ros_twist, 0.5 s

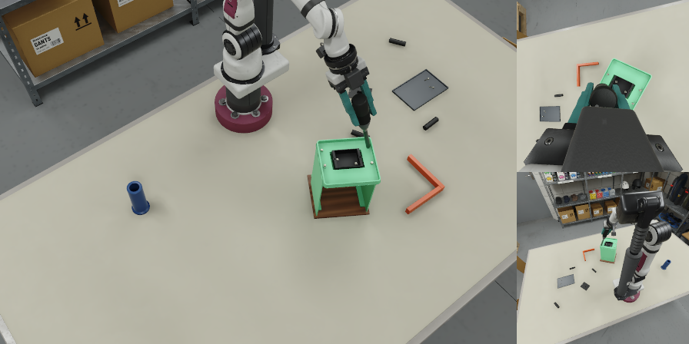R 386 57 1083, 47 15 -87, -15 -96 -24, 35. Camera 899 -643 2135, -43 33 -84, 61 79 0

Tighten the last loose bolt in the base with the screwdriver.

twist: {linear: {x: -0.019, y: -0.028, z: -0.009}, angular: {x: 0.20, y: -0.14, z: -0.01}}
gripper: {position: 0.000}
